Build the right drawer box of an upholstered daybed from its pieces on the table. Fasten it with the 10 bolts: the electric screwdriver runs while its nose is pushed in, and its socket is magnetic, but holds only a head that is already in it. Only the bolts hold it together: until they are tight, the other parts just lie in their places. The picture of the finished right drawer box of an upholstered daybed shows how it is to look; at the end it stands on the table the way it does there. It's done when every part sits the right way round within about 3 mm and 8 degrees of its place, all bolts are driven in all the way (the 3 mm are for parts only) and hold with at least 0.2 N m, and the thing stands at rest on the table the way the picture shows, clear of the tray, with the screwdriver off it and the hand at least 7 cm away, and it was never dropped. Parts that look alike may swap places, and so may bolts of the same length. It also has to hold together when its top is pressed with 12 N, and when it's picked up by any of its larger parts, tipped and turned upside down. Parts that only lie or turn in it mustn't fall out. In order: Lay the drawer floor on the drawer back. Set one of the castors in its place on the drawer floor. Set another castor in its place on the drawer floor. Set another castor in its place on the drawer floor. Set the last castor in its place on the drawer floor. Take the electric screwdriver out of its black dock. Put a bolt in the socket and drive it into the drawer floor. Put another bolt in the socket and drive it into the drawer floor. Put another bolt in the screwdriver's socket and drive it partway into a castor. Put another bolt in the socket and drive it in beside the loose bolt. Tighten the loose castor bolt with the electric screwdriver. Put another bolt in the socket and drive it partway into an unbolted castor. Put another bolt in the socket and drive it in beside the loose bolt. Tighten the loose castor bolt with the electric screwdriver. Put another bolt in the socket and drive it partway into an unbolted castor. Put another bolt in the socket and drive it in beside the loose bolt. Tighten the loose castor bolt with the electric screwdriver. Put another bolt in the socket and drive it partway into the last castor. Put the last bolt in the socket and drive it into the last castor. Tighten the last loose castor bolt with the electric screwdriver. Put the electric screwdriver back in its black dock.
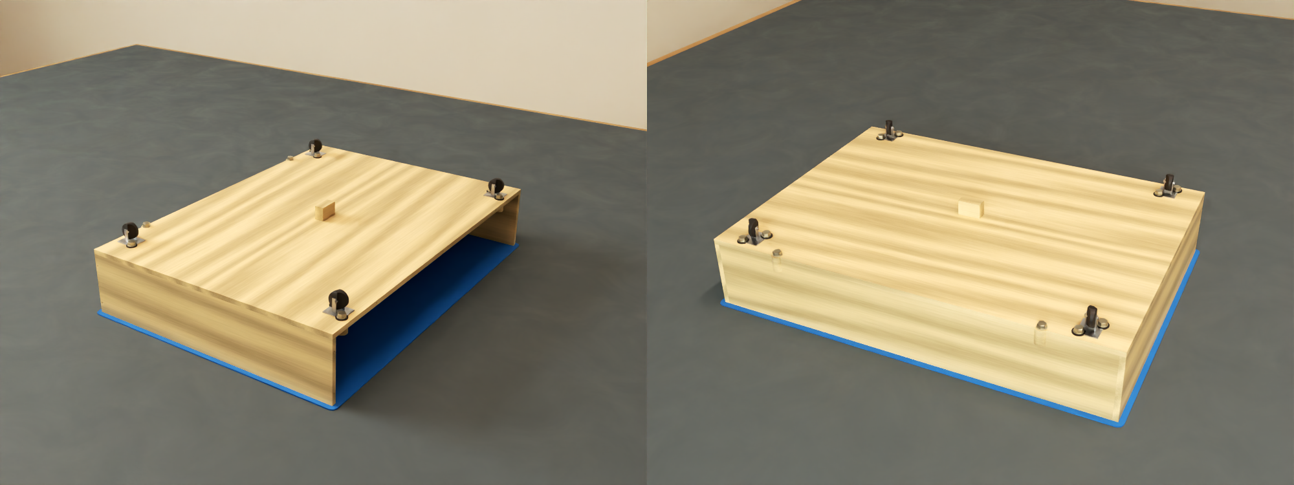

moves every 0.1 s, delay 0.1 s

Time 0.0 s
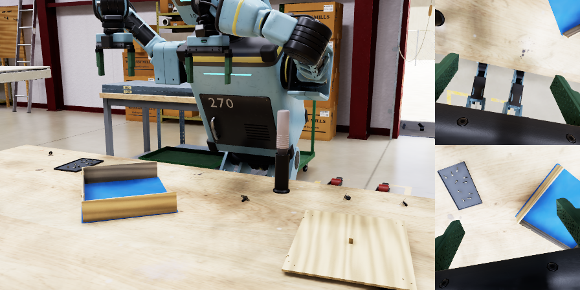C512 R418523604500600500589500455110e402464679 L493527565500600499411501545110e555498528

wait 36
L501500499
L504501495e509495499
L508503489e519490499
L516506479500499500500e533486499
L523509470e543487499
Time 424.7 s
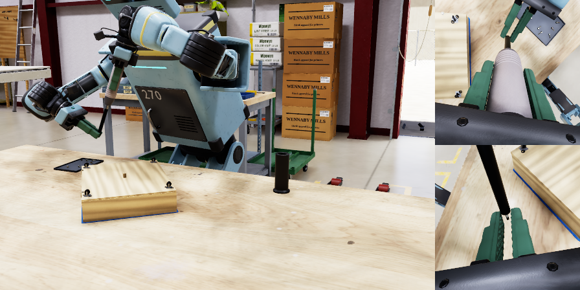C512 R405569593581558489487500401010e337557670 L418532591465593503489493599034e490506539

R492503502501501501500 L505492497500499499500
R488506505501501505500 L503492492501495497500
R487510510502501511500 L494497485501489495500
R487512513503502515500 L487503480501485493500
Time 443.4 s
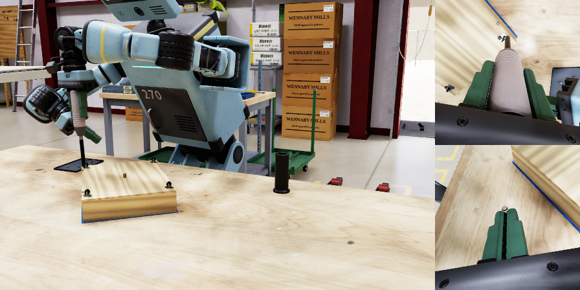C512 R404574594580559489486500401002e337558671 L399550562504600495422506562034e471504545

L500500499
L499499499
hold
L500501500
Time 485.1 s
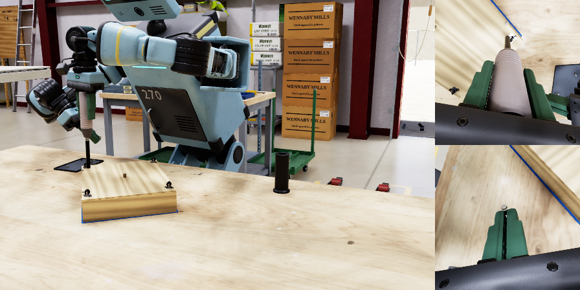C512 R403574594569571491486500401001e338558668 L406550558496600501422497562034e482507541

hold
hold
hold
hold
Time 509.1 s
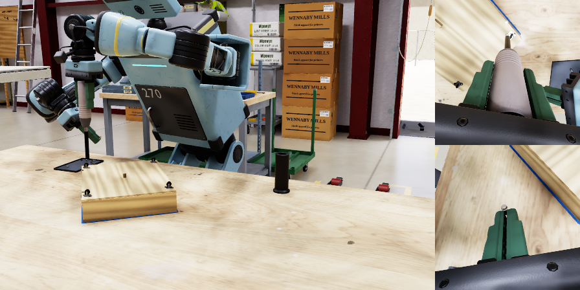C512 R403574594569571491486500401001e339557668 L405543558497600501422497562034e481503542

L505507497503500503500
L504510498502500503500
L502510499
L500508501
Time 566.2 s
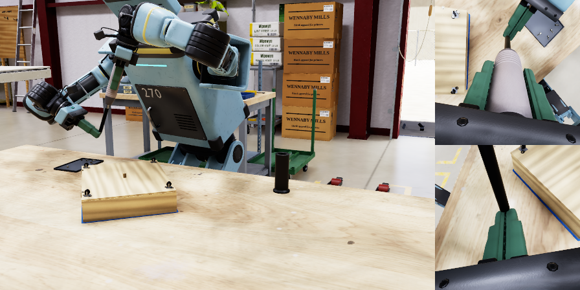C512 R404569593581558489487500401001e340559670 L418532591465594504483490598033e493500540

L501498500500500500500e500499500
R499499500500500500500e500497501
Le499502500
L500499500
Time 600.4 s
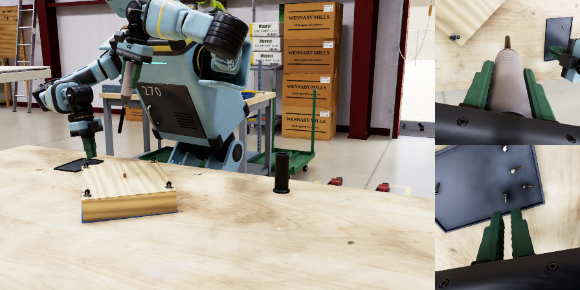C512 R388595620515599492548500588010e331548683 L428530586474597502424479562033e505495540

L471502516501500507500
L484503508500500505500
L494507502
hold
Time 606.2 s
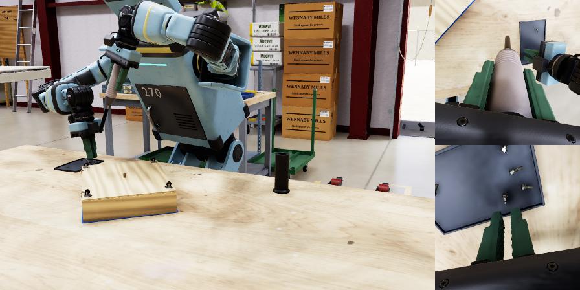C512 R389596620515599492548500588010e330549683 L418532591466594503426471561033e494495540

R498506502
R497508502
R498509501
R499508501
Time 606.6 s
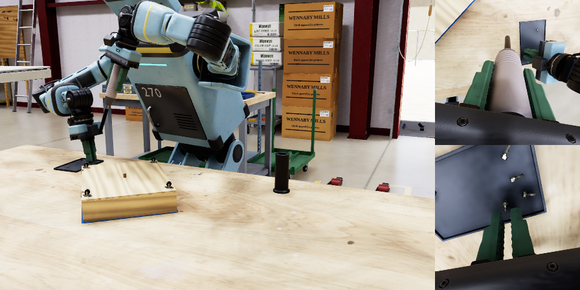C512 R388599621515599492548500588010e330550684 L418532591466594503426471561033e494495540

R500505500
R500502500
hold
R500501500500500500490
hold
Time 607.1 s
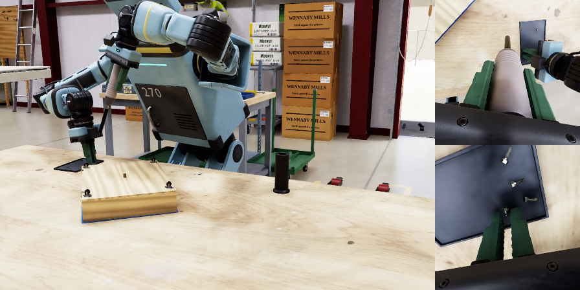C512 R388600621515599492548500588010e331551685 L418532591466594503426471561033e494495540

hold
hold
hold
hold
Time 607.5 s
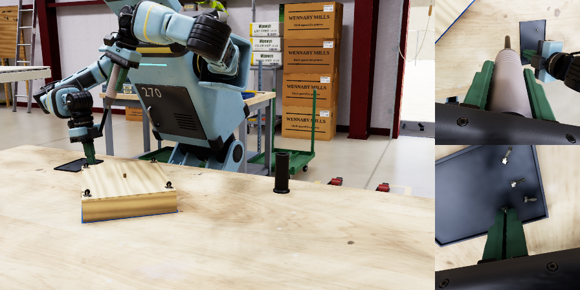C512 R388600621515599492548500588001e331551685 L418532591466594503426472561033e494495540

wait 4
R500498500
R500492499
R501484498502503499500
R501477498504508498500
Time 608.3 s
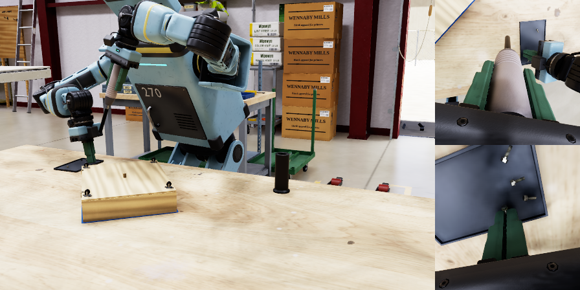C512 R388599621515599492548500588001e331550685 L418532591466594503426472561033e494495540

R502477497506511498500
R503484496508514498500
R503491496509515497500
R503495496509515497500
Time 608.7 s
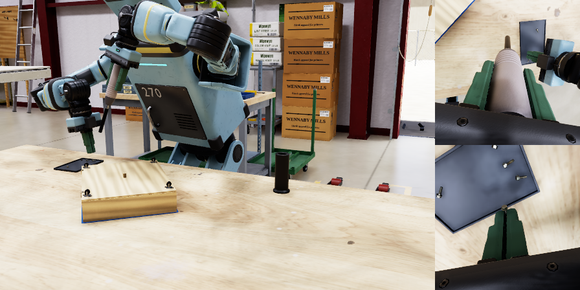C512 R388590620517599498561491578001e331548679 L418532591466594503426472561033e494495540

R503496496509515497500
R504497495508515497500
R504497495508516498500
R503497496509516498500
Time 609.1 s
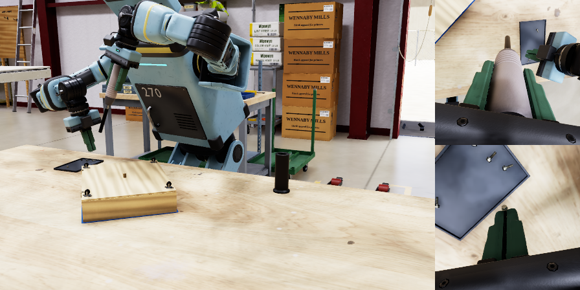C512 R390588618522597507577478560001e332549675 L418532591466594503426472561033e494495540

R503497496509515497500
R504497495508515497500
R504496495508515497500
R503496496508515497500
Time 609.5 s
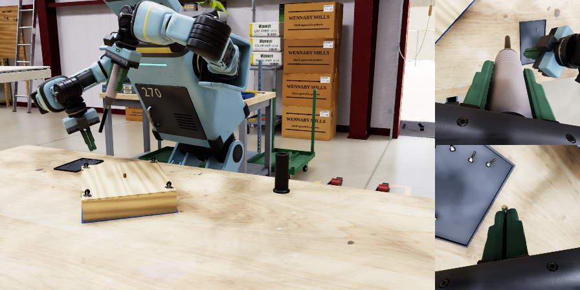C512 R391587616529595514588468536001e334550671 L418532591466594503426472561033e494495540

R504497496509515497500
R504497495509516497500
R503497494508516498500
R503497494508515498500
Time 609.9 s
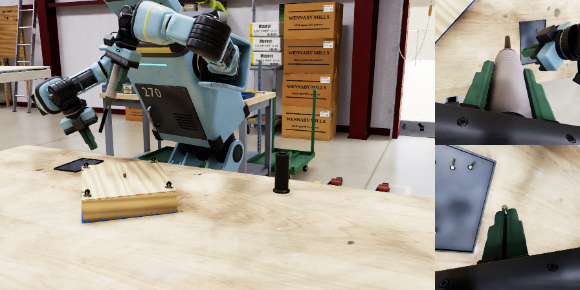C512 R393585614537591518592461510001e335551669 L418532591466594503426472561033e494495540

R504496494508515497500
R504496494508515497500e499499497
R503496495509515497500
R503496495509516497500
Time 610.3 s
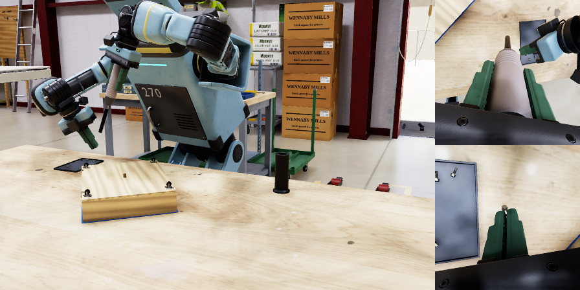C512 R395584611545587520589458483001e336551667 L418532591466594503426471561033e494496540

R504497494508516497500
R504497493508515497500
R504497493508515498500
R504497494509515498500
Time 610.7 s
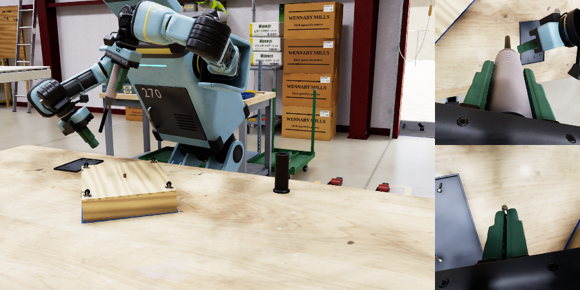C512 R396582609554582520580458457001e337552667 L418532591466594503426472561033e494496540

R504496494509516497500
R504495494508516497500
R504496494508515497500
R504496493508515497500
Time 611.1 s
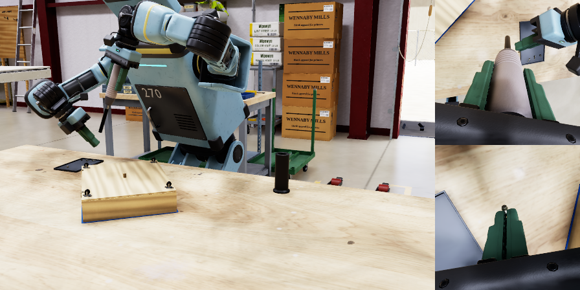C512 R398580606561577516565463434001e337552667 L418532591466594503426471561033e494496540

R503496493508515497500
R503496492508516497500
R503496493509516497500
R503496493509515497500
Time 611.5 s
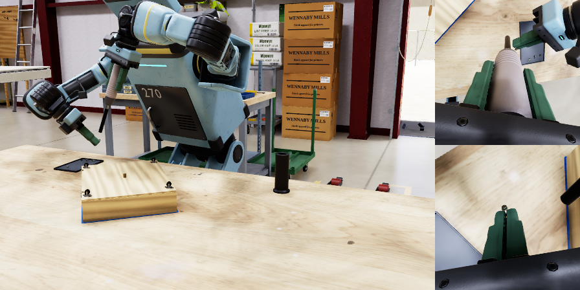C512 R400578602568573511545470416001e337554667 L418532591466594503426471561033e494496540

R503496493508515497500
R503497493508515498500
R503497493508516498500
R503496493509516497500
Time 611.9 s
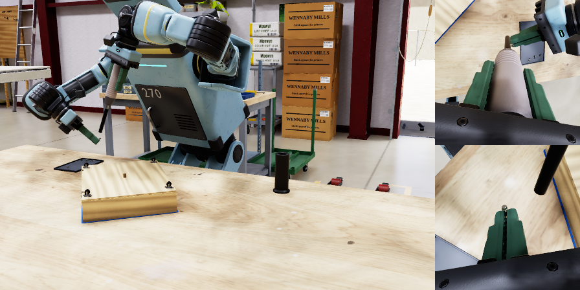C512 R401576599572569504523481405001e337554668 L418532591466594503426471561033e494496540

R502496494509515497500
R502497493508515497500
R503498493507514498500e497498503
R503498494506511498500
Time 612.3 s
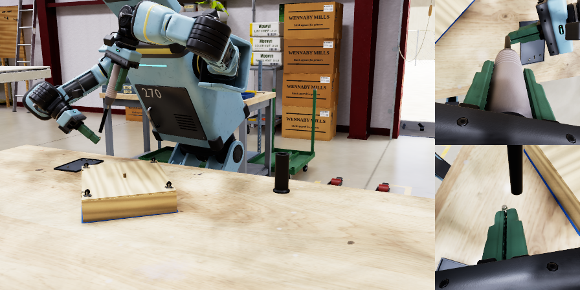C512 R403575596575566495499494400001e337555670 L418532591466594503426471561033e494496540

R501498496504507498500
R500499499502504499500
R500500500
hold
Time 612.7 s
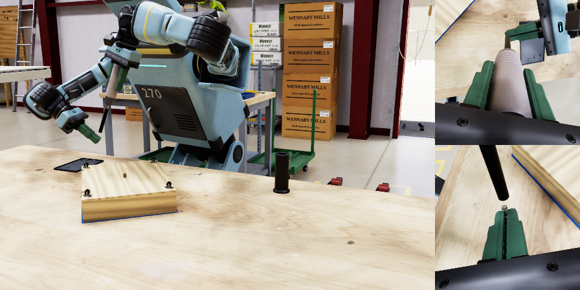C512 R403574594576564490486500401001e336554671 L418532591466594503426471561033e494496540

hold
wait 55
R500498500
R500495498
R501493497
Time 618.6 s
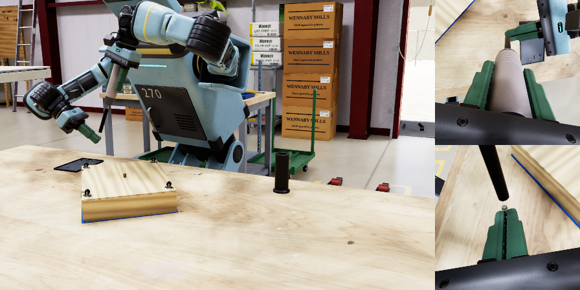C512 R403574594576565490486500401001e336554671 L418532591466594503426472561033e494496540

R501493498
R501493499
R502494500
R502496500 L500499500498504500500
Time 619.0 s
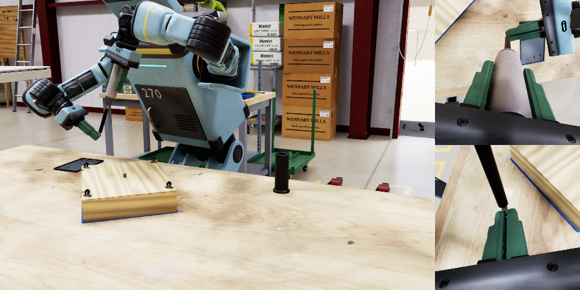C512 R404571593576565490486500401001e336553669 L418532591466594503426472561033e494496540

R501498500 L500499500496511501500
L500500500494516501500
L500500500494517501500
L500500500494517501500e502500500
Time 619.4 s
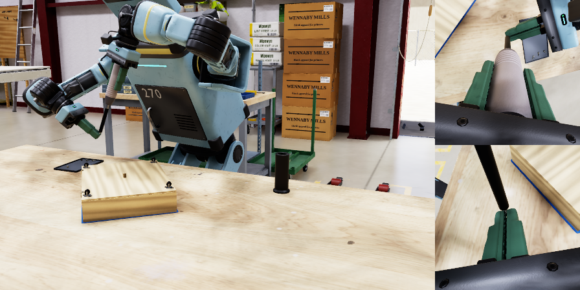C512 R404570593575565490486500401001e336553669 L418532591466594503436475573033e494496540

Re500499500 L500500499494518501500
R500498500 L500500499494518502500
R500497500 L500500500493517502500
L500502500494517501500
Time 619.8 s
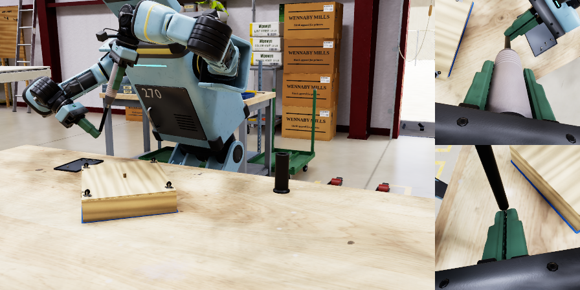C512 R404570593575565490486500401001e336552669 L418531591465594503459482589033e495496540

L500500499494517501500
L500501499493517501500
L500501500493517501500
L500500500493517501500
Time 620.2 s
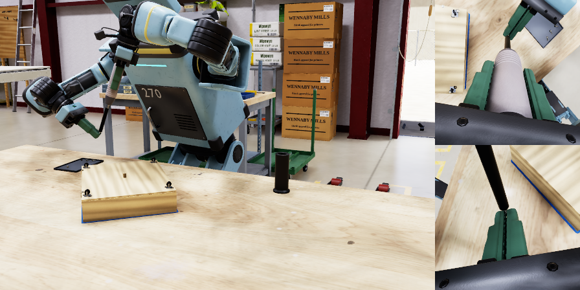C512 R404570593575565490486500401001e336552669 L418532591465593504485490598033e495498540

L500500500493517501500
hold
L500500500502494500500
L500500500505485499500
